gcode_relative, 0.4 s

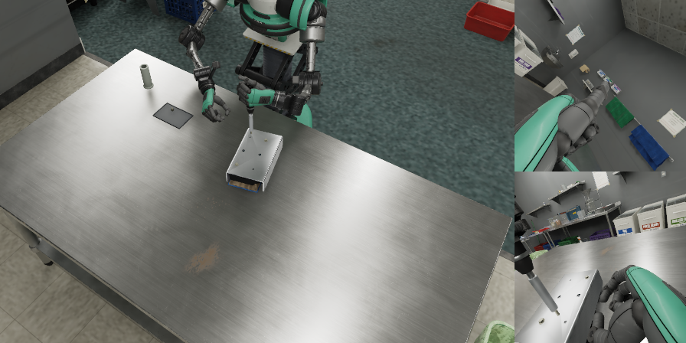R 622 166 125, -2 85 -53, 98 11 14, 7, tips 17 31 106, 18 63 108, 7 44 74, -10 40 66, -21 39 60. L 592 215 321, -23 -96 13, -96 21 -18, 0, tips 67 -94 80, 22 -40 74, 5 -39 73, -11 -36 71, -27 -38 71. Base. Camera 1612 971 1349, -53 -35 -77, -55 83 -1

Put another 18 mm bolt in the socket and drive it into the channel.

T1 G91 G1 X1.5 Y4.6 Z-7.7 A1.1 B1.3 C-2.0 S7.0
T2 G91 G1 X0.3 Y-0.2 Z-6.3 A0.4 B0.1 C0.1 S0.0
